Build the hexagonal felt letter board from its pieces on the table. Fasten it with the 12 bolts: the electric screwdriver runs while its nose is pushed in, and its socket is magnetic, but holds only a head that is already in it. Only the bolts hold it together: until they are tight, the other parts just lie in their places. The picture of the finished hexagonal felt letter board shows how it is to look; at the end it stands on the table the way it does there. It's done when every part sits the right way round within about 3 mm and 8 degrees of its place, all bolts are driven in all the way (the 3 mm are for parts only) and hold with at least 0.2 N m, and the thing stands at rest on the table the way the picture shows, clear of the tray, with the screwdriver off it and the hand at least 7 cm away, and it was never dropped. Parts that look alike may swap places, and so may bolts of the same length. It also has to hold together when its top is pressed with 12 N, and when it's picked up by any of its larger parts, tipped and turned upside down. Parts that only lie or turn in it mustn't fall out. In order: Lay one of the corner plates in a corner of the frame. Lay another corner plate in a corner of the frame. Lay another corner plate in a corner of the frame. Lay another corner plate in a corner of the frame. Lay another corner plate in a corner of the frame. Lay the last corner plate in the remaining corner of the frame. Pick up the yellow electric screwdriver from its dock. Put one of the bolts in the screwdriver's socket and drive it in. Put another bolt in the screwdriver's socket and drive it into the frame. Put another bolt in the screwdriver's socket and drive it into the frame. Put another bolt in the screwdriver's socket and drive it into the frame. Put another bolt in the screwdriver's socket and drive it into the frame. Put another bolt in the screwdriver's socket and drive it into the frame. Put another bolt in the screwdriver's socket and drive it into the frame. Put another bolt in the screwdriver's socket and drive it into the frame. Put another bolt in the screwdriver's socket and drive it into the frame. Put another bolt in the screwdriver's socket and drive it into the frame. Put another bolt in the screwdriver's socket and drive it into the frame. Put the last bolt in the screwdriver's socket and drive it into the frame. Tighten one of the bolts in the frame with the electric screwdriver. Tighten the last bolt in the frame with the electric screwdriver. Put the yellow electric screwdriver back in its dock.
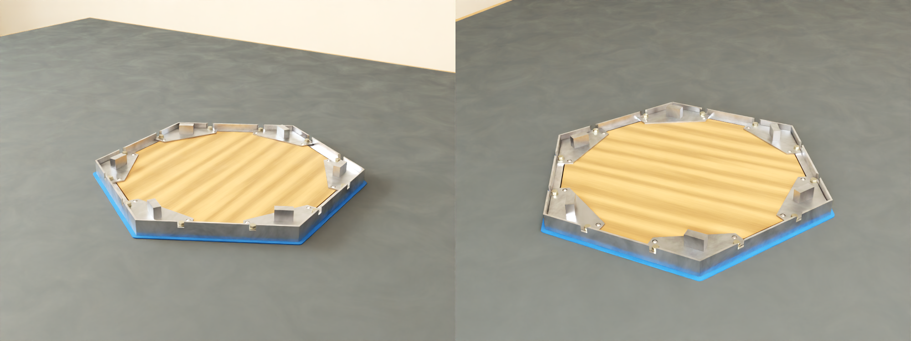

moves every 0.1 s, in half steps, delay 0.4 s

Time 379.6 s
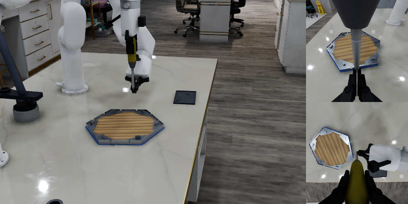C523 R478589593500600501523499597034e392530529 L478633597480552417403500523002e425518657

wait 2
R500500500
R500500498
R500500498
R500500500
R500500500500516500500
R500500500500556500500
R500500498500588500500e488500511 L500498500
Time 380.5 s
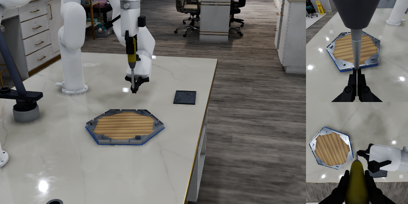C523 R478589593500600501523499597034e392530529 L478633597481552417403500523002e425518657

R498500499500602500500
R496500501500602500500
R498500500500602500500
R498500500498576500500
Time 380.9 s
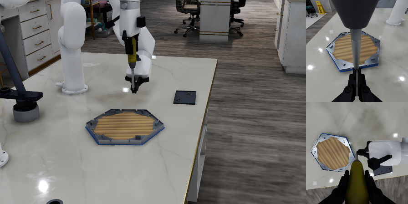C523 R478589593501600501556499583034e391530530 L478633597480552417403500523002e425518657

R500500498498508500500
R500500498500450500500e500498498
R501500498500428500500
R500500498498426500500
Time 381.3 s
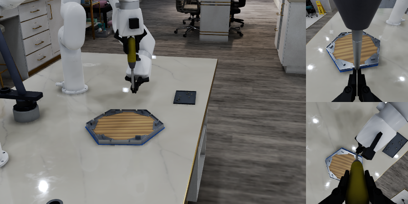C523 R478589593501600501595499532034e389530531 L478633597480552417403500523002e425518657

R500498500498426499500
R502496500500424500500
R502496500500424500500
R502498500500428500500
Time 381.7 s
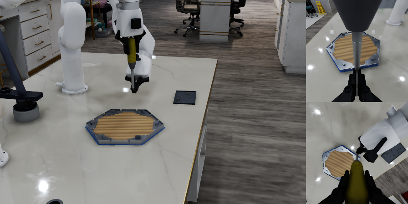C523 R477590593501600501575498566034e390529530 L478633597480552417403500523002e425518657

R500498502498434500500e502502501
R500498500498458500500
R498498500500500500500
R498500500500526500500
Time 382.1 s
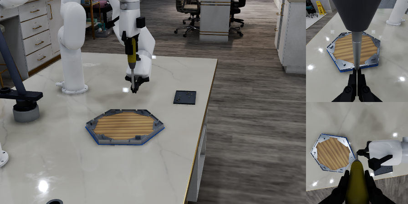C523 R477590593501600502535498594034e391529528 L478633597481551417403500523002e425518657

R500500498500520500500
hold
hold
R500498500
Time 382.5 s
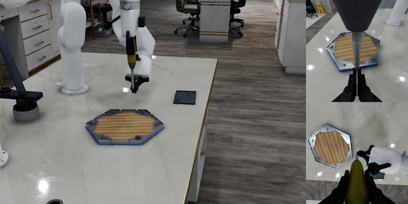C523 R477590593500600502517498598034e392529529 L478633597480552417403500523002e425518657

hold
hold
hold
hold
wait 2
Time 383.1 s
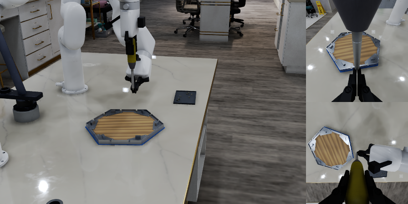C523 R477590593500600502523498597034e391529528 L478633597480552417403500523002e425518657

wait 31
L500500500500500500514
L500500500500500500506
hold
hold
hold
hold
hold
hold
hold
